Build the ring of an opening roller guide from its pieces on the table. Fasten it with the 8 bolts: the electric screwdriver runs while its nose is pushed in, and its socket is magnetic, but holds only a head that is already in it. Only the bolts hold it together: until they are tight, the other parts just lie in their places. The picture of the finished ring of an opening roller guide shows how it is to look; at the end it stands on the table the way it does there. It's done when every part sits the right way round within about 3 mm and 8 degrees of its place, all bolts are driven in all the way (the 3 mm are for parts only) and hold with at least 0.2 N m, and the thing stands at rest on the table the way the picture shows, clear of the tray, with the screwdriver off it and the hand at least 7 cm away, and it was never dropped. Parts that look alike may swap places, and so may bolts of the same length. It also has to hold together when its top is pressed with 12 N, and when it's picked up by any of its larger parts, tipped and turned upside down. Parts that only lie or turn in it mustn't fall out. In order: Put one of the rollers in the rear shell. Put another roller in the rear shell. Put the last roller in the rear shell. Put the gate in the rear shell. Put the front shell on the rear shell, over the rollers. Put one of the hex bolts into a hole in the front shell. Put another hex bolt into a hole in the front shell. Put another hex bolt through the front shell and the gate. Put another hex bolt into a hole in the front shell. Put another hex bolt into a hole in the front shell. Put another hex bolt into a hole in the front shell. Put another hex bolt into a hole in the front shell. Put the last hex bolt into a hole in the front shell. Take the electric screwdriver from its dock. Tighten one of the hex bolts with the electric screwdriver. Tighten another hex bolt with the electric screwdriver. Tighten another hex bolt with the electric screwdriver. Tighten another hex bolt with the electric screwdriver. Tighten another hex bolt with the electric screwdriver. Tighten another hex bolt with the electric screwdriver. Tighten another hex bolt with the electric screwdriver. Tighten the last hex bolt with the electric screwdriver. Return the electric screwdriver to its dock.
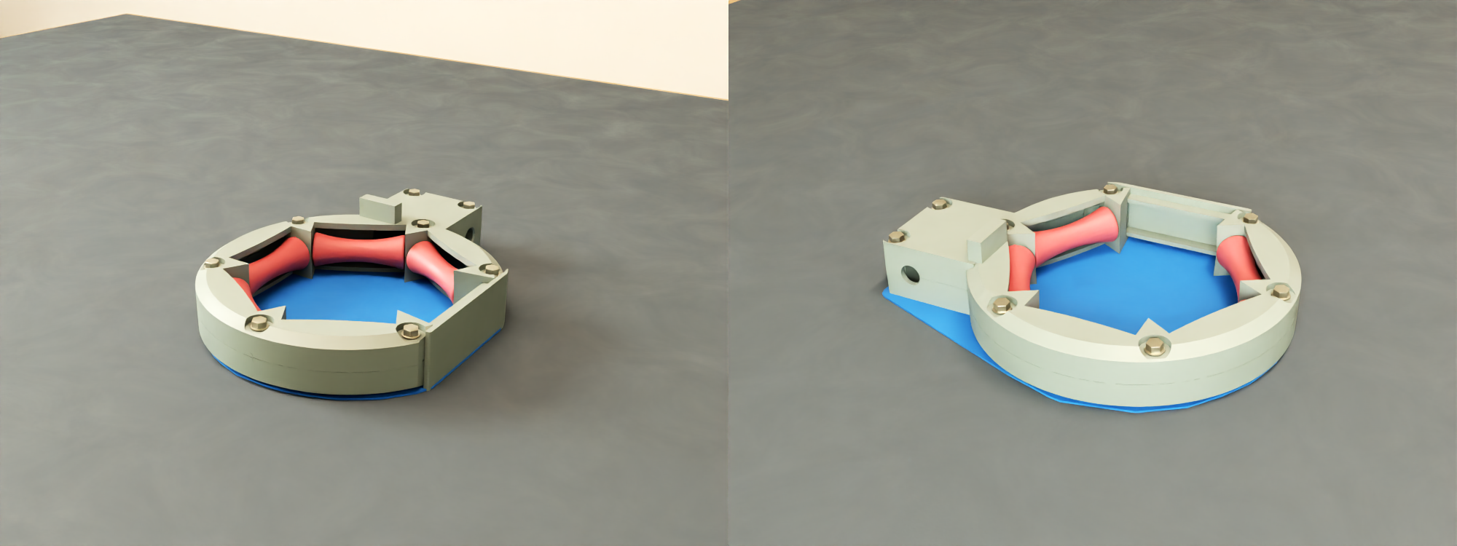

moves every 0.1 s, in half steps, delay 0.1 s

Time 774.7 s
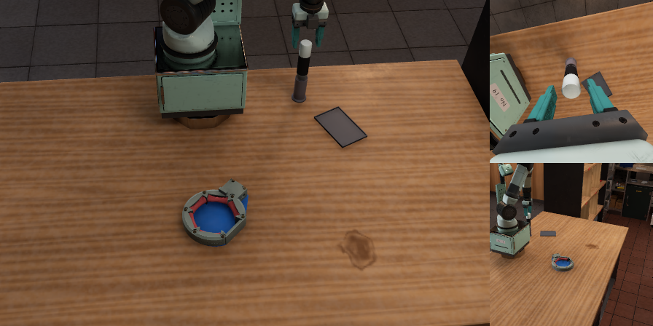C549 R559802636501600499599500514060e516682605

R501470502
R501484502e491498492
R500494500
hold
hold
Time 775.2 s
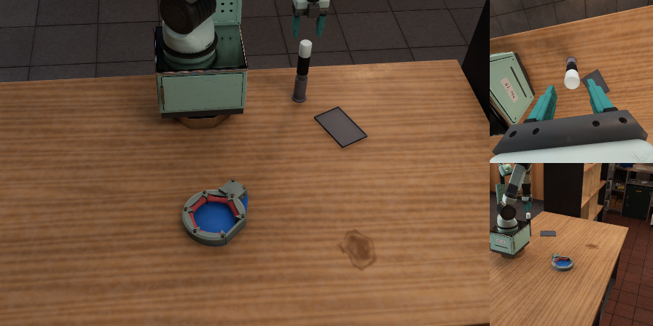C549 R558795636500600499599500514060e510679604

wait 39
R501500497502500499486
R507504487502502499500
R514508470501506502500
R520516443501510502500
R523522421501512502500
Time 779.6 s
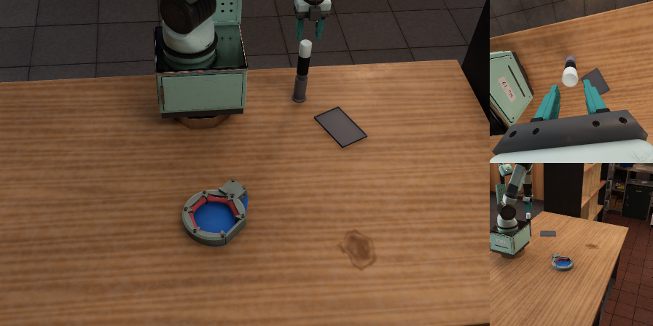C549 R560796633500600500599500512046e511680602

R518526406501514502500
R509528403501516502500
R500532399501516502500
R492532402501514502500
R483530400499514503500e491516451
